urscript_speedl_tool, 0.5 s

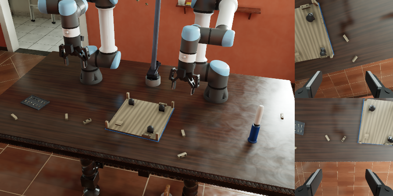R -339 691 1309, 1 100 -1, 97 -1 -25, 85. L 172 780 1226, -7 99 -10, 86 0 -52, 85. Camera 1075, 0 56 83, 100 -1 0

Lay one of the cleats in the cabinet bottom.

speedl(in_tool([0.001, -0.229, 0.006, 0.00, 0.00, 0.00]), a=5) # right
rq_move(1) # right
speedl(in_tool([0.047, 0.017, 0.157, 0.14, -0.28, 0.62]), a=5) # left
rq_move(71) # left
